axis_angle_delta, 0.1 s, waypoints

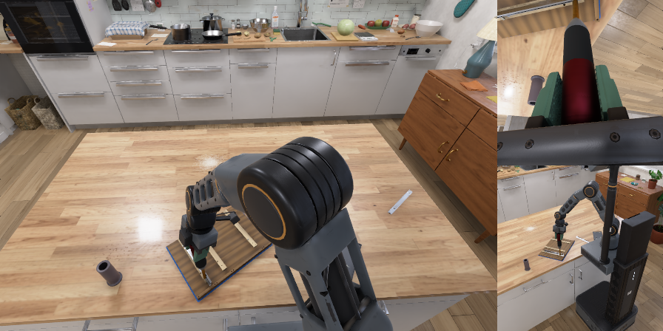R 363 282 206, -14 21 -97, -82 -57 0, 35. Base. Camera 22 161 829, 73 -5 -68, -7 -100 0

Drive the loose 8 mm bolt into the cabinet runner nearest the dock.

position: -0.1 0.0 -0.3; rotation: -0.60 0.67 -0.44 0.3; gripper: 0.0
base: 0.0 0.0 0.0
